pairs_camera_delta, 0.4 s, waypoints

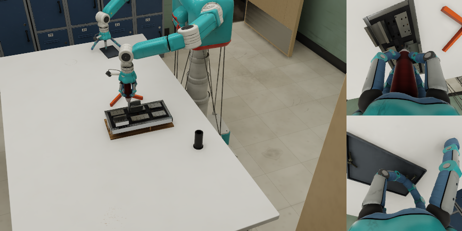R -444 -443 2568, -1 80 60, -20 -59 78, 0, tips 0 -4 111, 90 0 113, 0 4 111, -93 0 112. L -215 -107 1861, -3 79 61, -72 -44 53, 26, tips 0 21 122, 19 0 122, 0 -19 122, -19 0 121. Base. Camera 1233, 1 -79 -61

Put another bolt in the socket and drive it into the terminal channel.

R: position x=-1 y=+0 z=-1 grip=+1 thumb thumb_x=+0 thumb_y=+8 thumb_z=-6 index index_x=-3 index_y=+0 index_z=+2 middle middle_x=+0 middle_y=-12 middle_z=-10 ring ring_x=+5 ring_y=+0 ring_z=+4 | L: position x=+0 y=-24 z=-20 rotation rx=+0.0 ry=+0.3 rz=-0.3 grip=-15 thumb thumb_x=+1 thumb_y=-29 thumb_z=-20 index index_x=-39 index_y=-1 index_z=-33 middle middle_x=+3 middle_y=+38 middle_z=-30 ring ring_x=+36 ring_y=-2 ring_z=-26 | base forward=+0 left=+0 turn_left=+0.0
